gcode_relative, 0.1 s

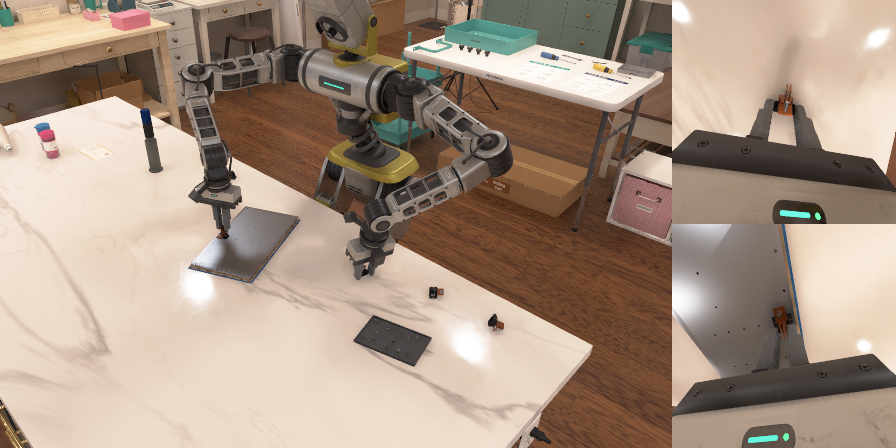R 461 -100 810, 0 0 -100, 38 -92 0, 13. L 332 303 778, -9 -25 -96, -94 33 0, 29. Base. Camera 1246 1035 1683, -62 -56 -54, -67 74 0

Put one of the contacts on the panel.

T1 G91 G1 X0.0 Y0.0 Z0.0 A0.0 B0.0 C0.0 S24.2
T2 G91 G1 X0.0 Y0.0 Z0.0 A0.0 B0.0 C0.0 S22.8
